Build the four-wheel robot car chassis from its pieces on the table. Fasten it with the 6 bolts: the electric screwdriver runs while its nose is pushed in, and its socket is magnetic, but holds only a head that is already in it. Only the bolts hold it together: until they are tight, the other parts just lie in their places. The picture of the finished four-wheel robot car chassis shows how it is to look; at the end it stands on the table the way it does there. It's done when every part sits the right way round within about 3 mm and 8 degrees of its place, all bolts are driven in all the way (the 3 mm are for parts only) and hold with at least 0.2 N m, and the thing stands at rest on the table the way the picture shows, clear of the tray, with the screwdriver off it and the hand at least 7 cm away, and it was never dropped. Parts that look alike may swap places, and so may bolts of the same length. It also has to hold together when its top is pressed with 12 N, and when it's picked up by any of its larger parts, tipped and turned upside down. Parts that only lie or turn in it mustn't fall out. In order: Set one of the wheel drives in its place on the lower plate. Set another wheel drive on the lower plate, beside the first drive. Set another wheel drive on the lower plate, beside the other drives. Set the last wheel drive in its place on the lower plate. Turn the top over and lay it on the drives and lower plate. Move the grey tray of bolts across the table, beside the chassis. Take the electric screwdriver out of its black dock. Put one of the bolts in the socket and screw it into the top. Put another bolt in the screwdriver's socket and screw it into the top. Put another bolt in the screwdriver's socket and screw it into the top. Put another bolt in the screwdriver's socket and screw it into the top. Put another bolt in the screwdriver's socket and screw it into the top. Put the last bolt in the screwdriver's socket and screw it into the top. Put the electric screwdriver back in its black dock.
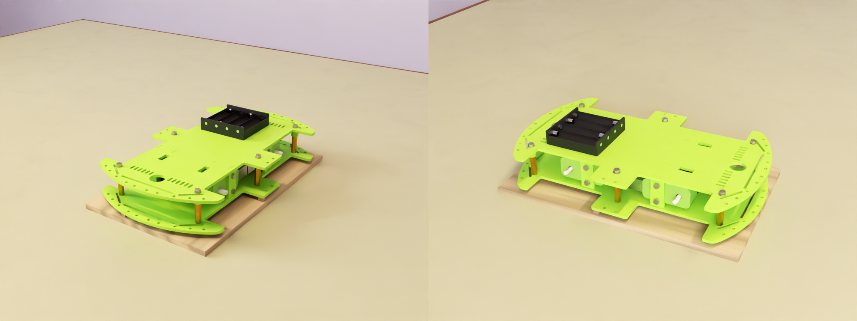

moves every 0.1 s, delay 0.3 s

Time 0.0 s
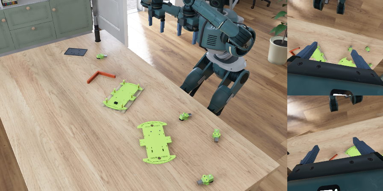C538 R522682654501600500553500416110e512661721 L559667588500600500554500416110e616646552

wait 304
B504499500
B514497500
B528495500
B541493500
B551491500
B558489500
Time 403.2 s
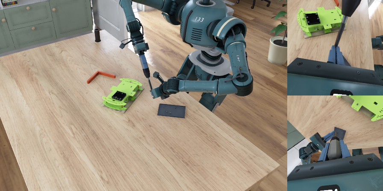C538 R505695562526587458477548584031e478628657 L514726547460568562583498555002e606672492

R501501500489466516500
R501501500492474512500
R501502499494483508500
R500502499497492504500
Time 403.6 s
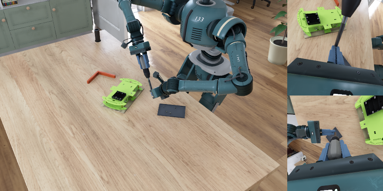C538 R504695562527587458427547549031e477633658 L514726547460568562583498555001e606672492

hold
R501501500500500500500
hold
hold
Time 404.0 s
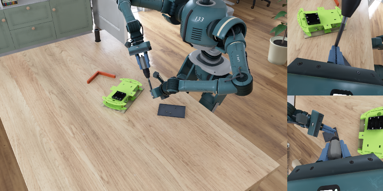C538 R504696562527586457411539524031e476636658 L514726547460568562583498555001e606672492

hold
hold
hold
hold
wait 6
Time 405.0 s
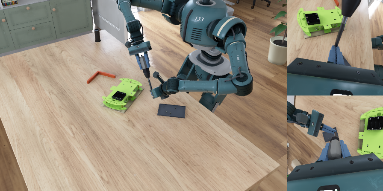C538 R504696562527586457411539523031e476636658 L514726547460568562583498555001e606672492

hold
hold
hold
hold
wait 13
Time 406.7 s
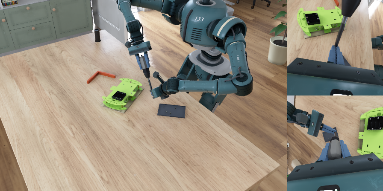C538 R504696562527586457411539523031e476636658 L514726547460568562583498555001e606672492

hold
hold
hold
hold
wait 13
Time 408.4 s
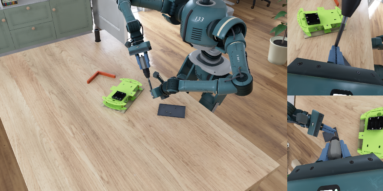C538 R504696562527586457411539523031e476636658 L514726547460568562583498555001e606672492

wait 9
L500499501500500500515
L500499501500500500509
hold
R500501499 L499499501501500501500
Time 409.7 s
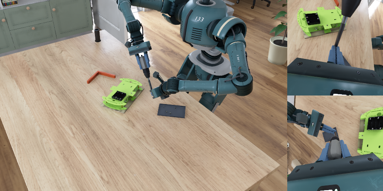C538 R504696562527586457411539523031e476636658 L514726547460568562583498555001e606672492

hold
hold
hold
R501498501 L502498498501499499500
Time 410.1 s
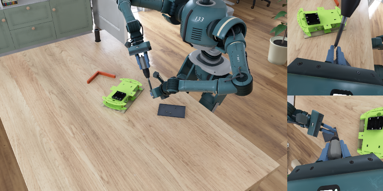C538 R504696562526587458411539524031e476636658 L514726547460568562583499555010e606672492

R500496502 L505498495501498497500
R496492504 L508500492502493492500
R491489506502502500500 L509503492504486486500
R481491510506506500500 L508505494505480480500
R470496514510511501500 L507507498506477477500
